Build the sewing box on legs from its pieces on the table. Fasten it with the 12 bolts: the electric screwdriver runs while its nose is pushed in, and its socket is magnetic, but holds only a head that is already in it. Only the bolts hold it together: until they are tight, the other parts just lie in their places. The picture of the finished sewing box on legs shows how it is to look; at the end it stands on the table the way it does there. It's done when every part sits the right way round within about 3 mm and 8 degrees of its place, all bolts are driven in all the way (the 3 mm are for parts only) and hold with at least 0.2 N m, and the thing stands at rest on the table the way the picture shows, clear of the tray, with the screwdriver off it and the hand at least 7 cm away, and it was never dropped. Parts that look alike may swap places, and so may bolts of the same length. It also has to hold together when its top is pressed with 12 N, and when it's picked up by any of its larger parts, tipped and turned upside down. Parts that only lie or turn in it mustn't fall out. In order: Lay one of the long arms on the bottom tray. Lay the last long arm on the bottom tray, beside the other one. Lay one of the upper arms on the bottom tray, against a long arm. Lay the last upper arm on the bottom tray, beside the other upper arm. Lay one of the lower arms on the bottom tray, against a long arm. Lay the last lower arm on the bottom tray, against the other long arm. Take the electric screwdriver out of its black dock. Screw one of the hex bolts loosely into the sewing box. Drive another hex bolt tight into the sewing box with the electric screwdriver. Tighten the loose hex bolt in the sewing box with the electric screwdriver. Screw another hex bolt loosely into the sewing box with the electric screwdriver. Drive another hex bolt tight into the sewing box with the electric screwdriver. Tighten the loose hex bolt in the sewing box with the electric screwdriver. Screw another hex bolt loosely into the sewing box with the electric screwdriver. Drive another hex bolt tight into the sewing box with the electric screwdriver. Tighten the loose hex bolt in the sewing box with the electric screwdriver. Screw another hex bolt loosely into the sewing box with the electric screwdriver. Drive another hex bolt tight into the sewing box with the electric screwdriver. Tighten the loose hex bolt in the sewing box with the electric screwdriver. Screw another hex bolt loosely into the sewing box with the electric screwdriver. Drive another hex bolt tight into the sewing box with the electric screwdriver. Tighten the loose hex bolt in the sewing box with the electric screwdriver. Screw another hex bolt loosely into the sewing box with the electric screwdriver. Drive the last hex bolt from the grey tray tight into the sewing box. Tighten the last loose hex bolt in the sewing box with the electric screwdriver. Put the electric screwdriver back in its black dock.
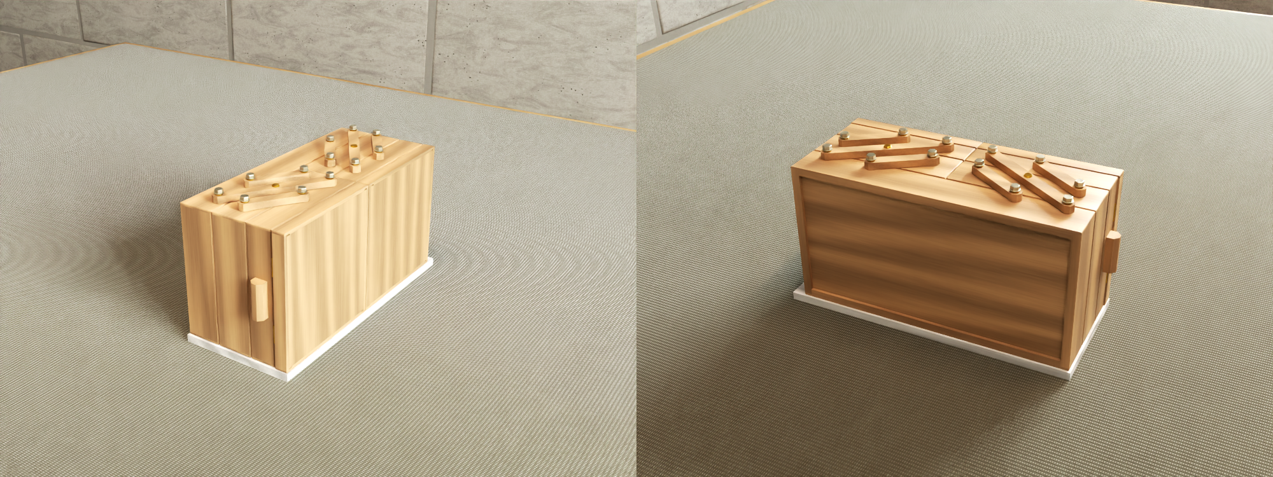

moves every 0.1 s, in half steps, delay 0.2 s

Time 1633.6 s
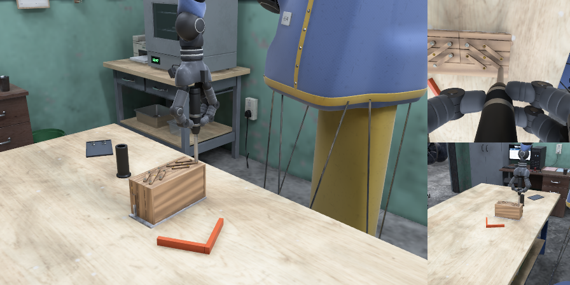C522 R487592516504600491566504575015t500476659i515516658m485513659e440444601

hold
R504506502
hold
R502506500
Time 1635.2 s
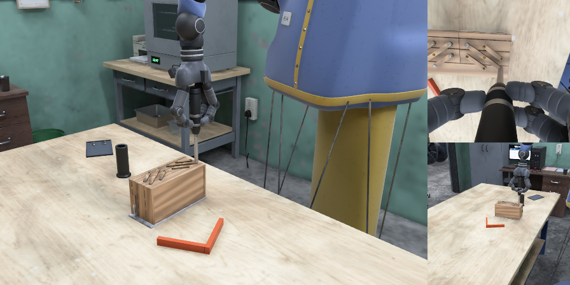C522 R487592516504600491566504575015t500476659i515516658m485513659e440444601

hold
hold
hold
hold
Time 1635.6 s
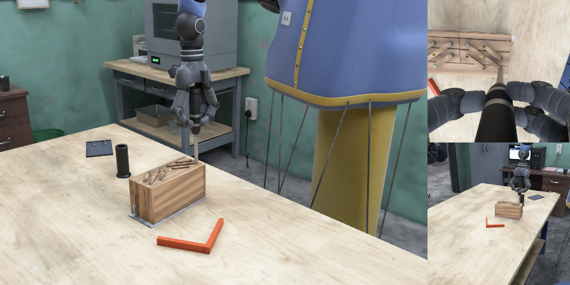C522 R487592516504600491566504575015t500476659i515516658m485513659e440444601

hold
Rm500492497
hold
hold
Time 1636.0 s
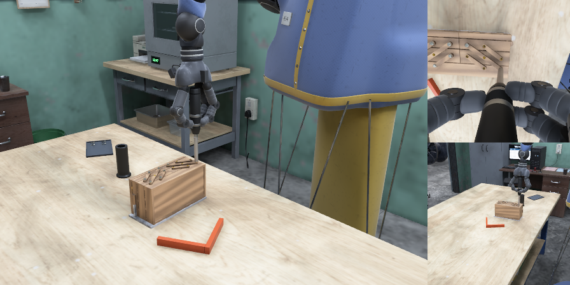C522 R487592516504600491566504575015t500476659i515516658m485513659e440444601

hold
hold
hold
hold
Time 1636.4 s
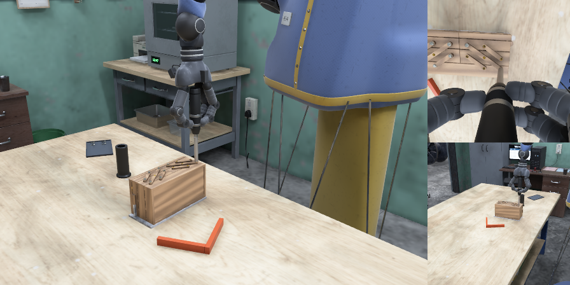C522 R487592516504600491566504575015t500476659i515516658m485513659e440444601

hold
hold
hold
hold
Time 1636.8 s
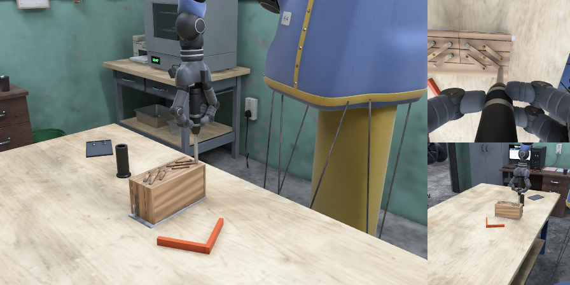C522 R487592516504600491566504575015t500476659i515516658m485513659e440444601

hold
hold
hold
hold
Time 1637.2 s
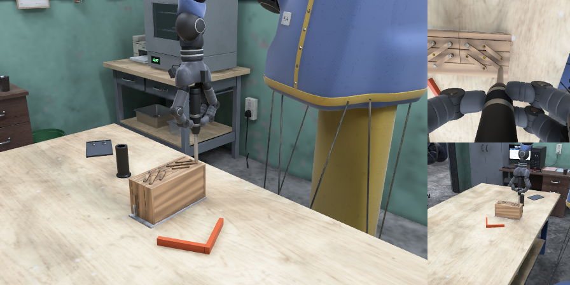C522 R487592516504600491566504575015t500476659i515516658m485513659e440444601

hold
hold
hold
hold
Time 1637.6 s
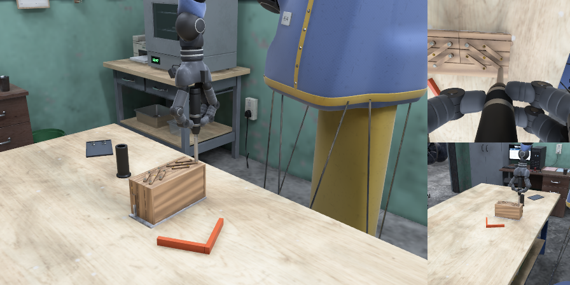C522 R487592516504600491566504575015t500476659i515516658m485513659e440444601

hold
hold
hold
hold
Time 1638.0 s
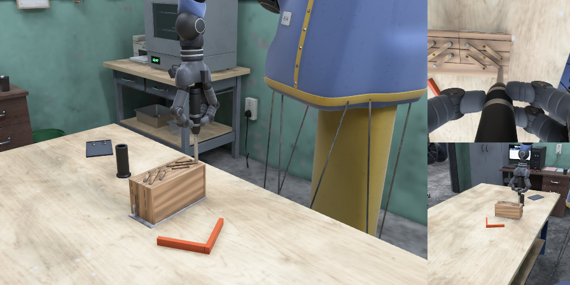C522 R487592516504600491566504575015t500476659i515516658m485513659e440444601

hold
hold
hold
hold
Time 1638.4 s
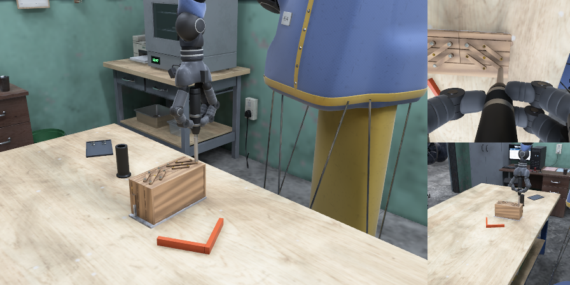C522 R487592516504600491566504575015t500476659i515516658m485513659e440444601

hold
hold
hold
hold
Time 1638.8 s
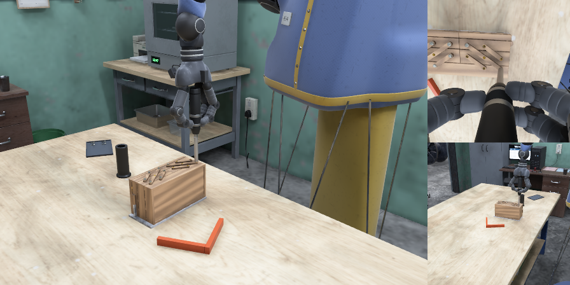C522 R487592516504600491566504575015t500476659i515516658m485513659e440444601

hold
hold
hold
hold
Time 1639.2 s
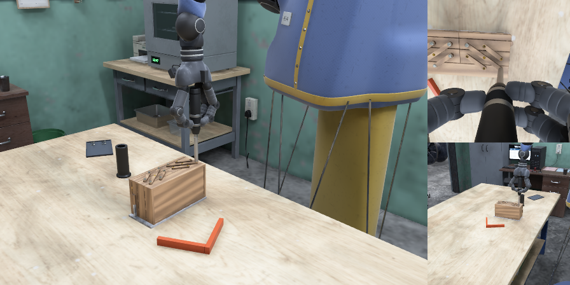C522 R487592516504600491566504575015t500476659i515516658m485513659e440444601

hold
hold
Ri500491497
hold
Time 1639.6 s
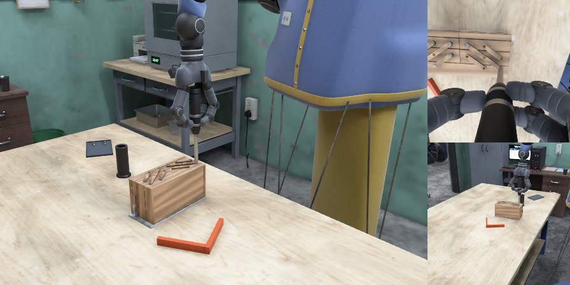C522 R487592516504600491566504575015t500476659i515516658m485513659e440444601

hold
hold
hold
hold
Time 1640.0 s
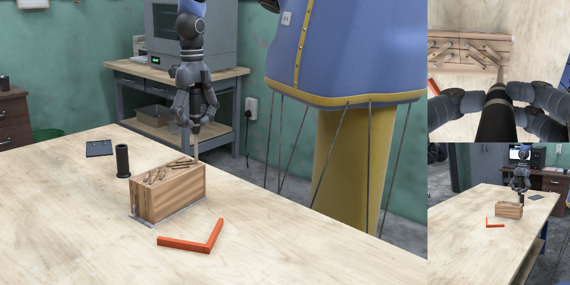C522 R487592516504600491566504575015t500476659i515516658m485513659e440444601

hold
hold
hold
hold
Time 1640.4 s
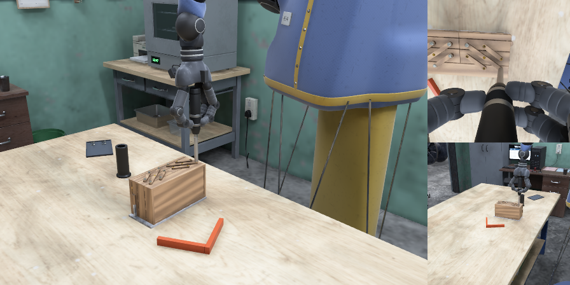C522 R487592516504600491566504575015t500476659i515516658m485513659e440444601

hold
hold
hold
hold
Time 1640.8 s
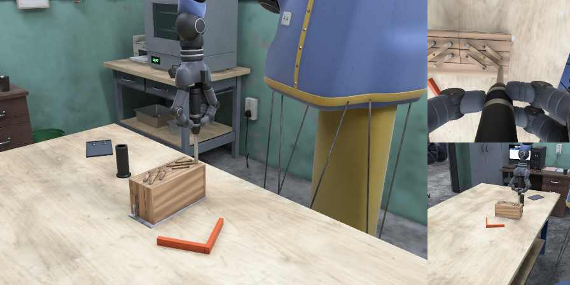C522 R487592516504600491566504575015t500476659i515516658m485513659e440444601

hold
hold
hold
R502502498
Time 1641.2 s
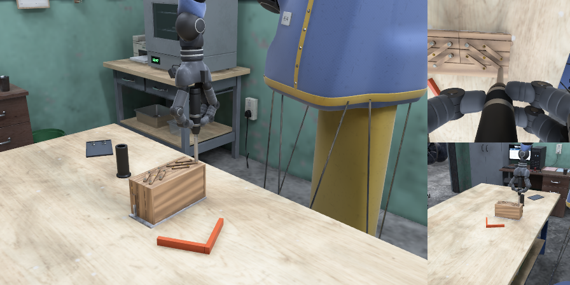C522 R487592516504600491566504575015t500476659i515516658m485513659e440444601

R500500496504500498500
R496502492508500494500
R490504484514500488500e502512478
R484506478520500484500
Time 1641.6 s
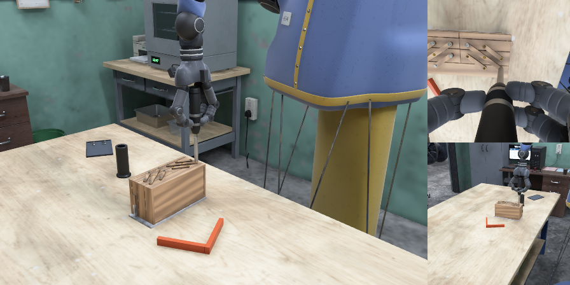C522 R487591515505600493566502575015t500476659i515516658m485513659e440444601

R480508474524500480500
R480510472524500480500
R482510474522500482500
R488510480520500484500
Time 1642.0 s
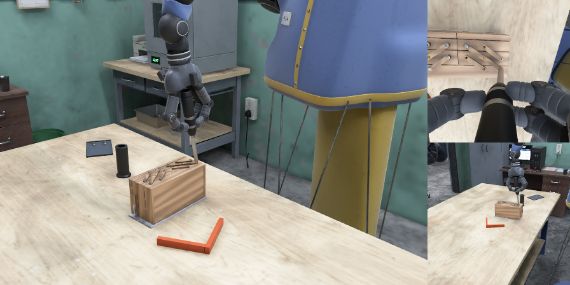C522 R483592511518598508565482574016t500476659i515516658m485513659e442448592

R494506486514500488500
R496500490508500494500
R502494494504500498500
R510484496500500502500
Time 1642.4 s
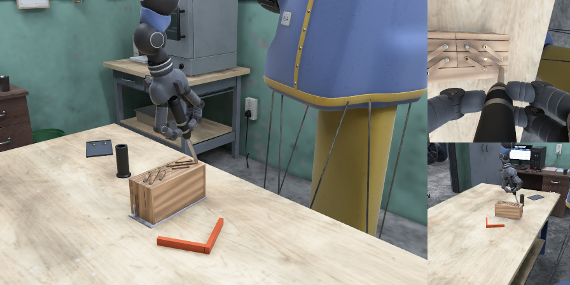C522 R480593507529593521562465570016t500476659i515516658m485513660e444451584

R512474494496500504500
R514468496492500506500
R514474498494500506500
hold
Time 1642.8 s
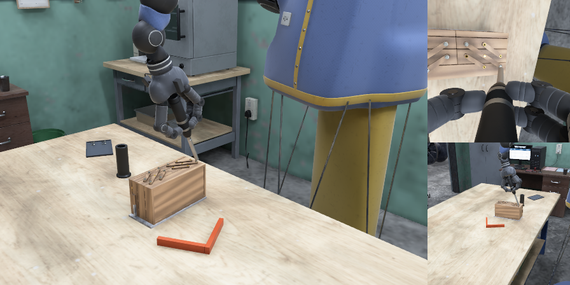C522 R481589506528594520562466571016t500476659i515516659m485513660e445448586

hold
hold
hold
hold
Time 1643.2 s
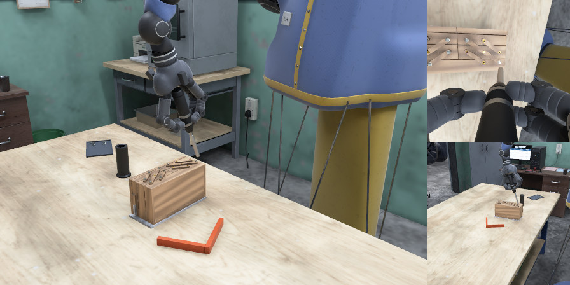C522 R482587506526595518563469571016t500476659i515516659m485513660e445447586

hold
hold
hold
hold
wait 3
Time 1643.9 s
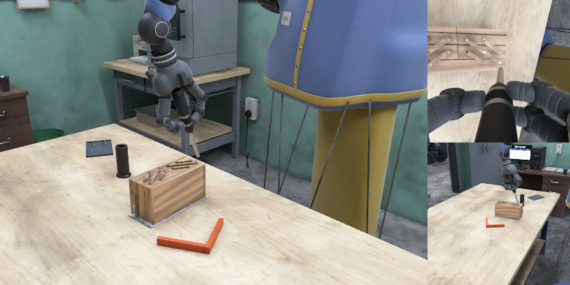C522 R482587506526595518563469571015t500476659i515516659m485513660e445447586

hold
hold
hold
hold
hold
hold
hold
hold
hold
hold
hold
hold
hold
hold
hold
hold
hold
hold
hold
hold
hold
hold
hold
hold
hold
Ri500490496
hold
Rm500492496
hold
hold
hold
hold
hold
hold
hold
hold
hold
hold
hold
hold
hold
hold
hold
hold
hold
hold
hold
hold
hold
hold
hold
hold
hold
hold
hold
hold
hold
hold
hold
hold
hold
hold
hold
hold
hold
hold
hold
hold
hold
hold
hold
hold
hold
hold
hold
hold
Ri500490495
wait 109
Rm500492495
hold
Rm500491495
hold
hold
hold
hold
hold
hold
hold
hold
hold
hold
hold
hold
hold
hold
hold
hold
hold
hold
R502486500500506502500
R502472500502514504500e504486510
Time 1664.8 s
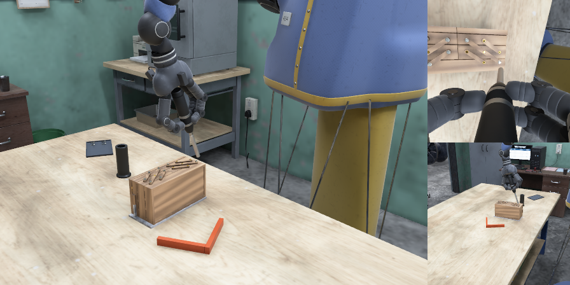C522 R482587506526595518563469571015t500476659i515516659m485513660e445447586

R496464510504522508500
R488468522506530510500
R476476534506534512500
R469486542506534510500
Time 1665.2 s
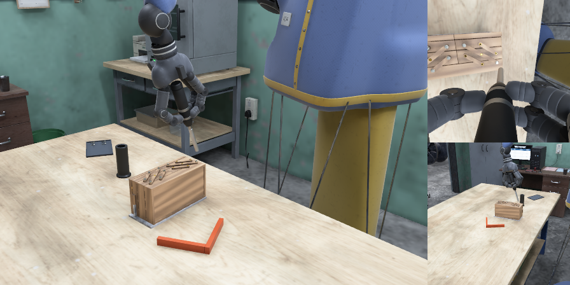C522 R481582509524596517575471559015t500476659i515516658m485513660e444444592

R467490546506534510500
R467492546506534510500e483498550
R465492545506534512500
R465494547506536512500
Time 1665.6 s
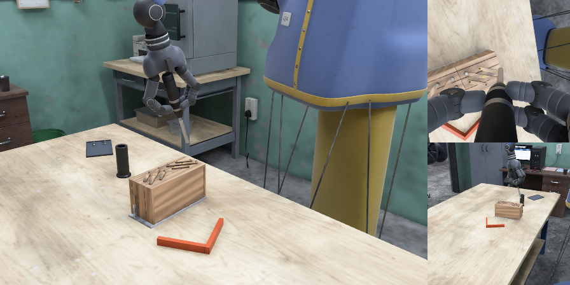C522 R472580520520597514591476533015t500476659i515516659m485513660e440443603

R465494547504536510500
R463496547504534510500e487498550
R463496549506534510500
R465494547506534510500
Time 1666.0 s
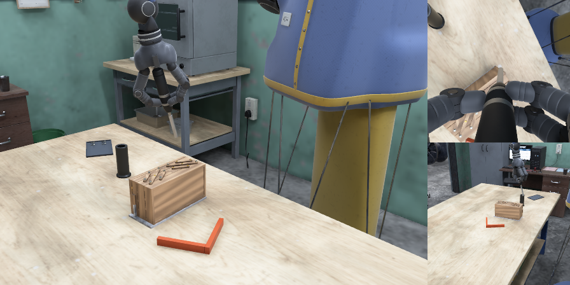C522 R463580531516598512598483507015t500476659i515516659m485513660e437443615

R465494547506534510500
R465494549504534510500
R463496549504536510500e493500552
R465496549504536510500
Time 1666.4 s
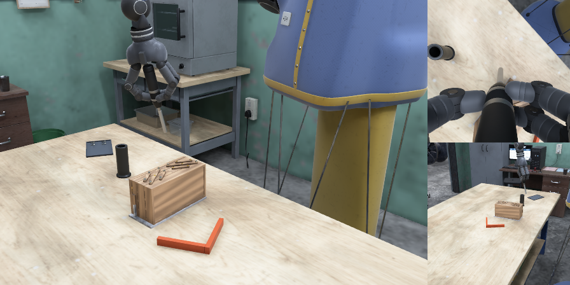C522 R456579540513598512598489484015t500476659i515516659m485513660e434443627

R465494547504534510500
R465496545504534510500t500512494
R465496547504536508500
R463496547504536508500e497504546
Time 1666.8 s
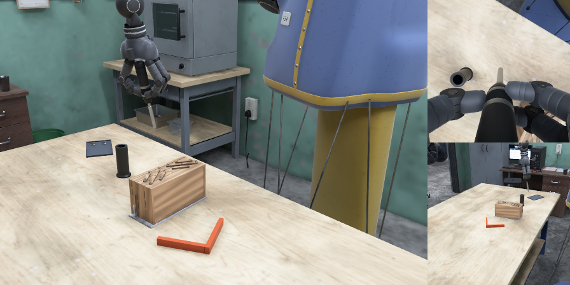C522 R447579551509599511591496458015t500476659i515516659m485513660e433444639

R463496547504534508500
R465494547504534508500
R465494547504536508500
R463494547504536510500e501504544
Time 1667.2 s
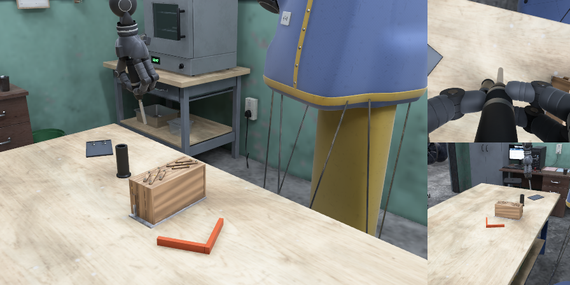C522 R439579562507599511576502435016t500476659i515516659m485513660e433445650

R463494547504534508500
R465494545502536508500
R465496545502536508500e503510546
R463496549502536508500
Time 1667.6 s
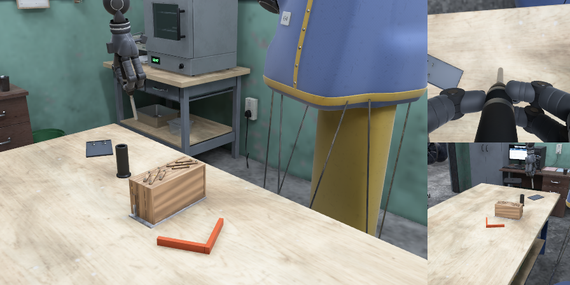C522 R430579572504599511555507417016t500476659i515516659m485513660e433446661

R463494549502534508500
R465494547504536508500e503510542
R465496545502536506500
R463496545502536506500e503510540
